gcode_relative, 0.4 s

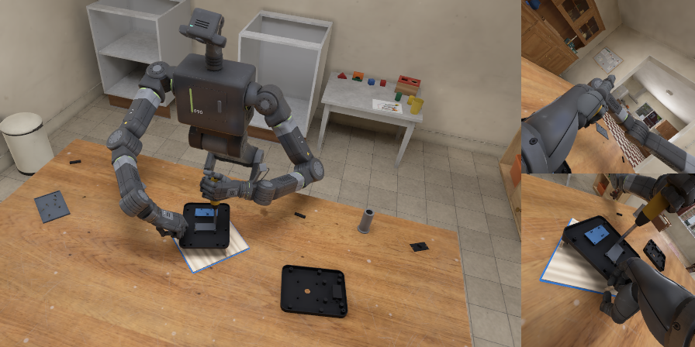R 512 40 58, 0 0 -100, -51 86 0, 4, tips 17 33 106, 18 61 108, 6 44 74, -10 40 66, -21 39 60. L 396 102 266, -26 -96 11, -95 24 -20, 0, tips 66 -95 79, 22 -43 78, 5 -39 76, -11 -40 75, -29 -46 75. Base. Camera 1317 509 1126, -75 -17 -65, -28 96 7

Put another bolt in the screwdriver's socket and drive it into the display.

T1 G91 G1 X0.0 Y0.0 Z0.0 A0.0 B0.0 C0.0 S6.0
T2 G91 G1 X0.1 Y0.2 Z-1.8
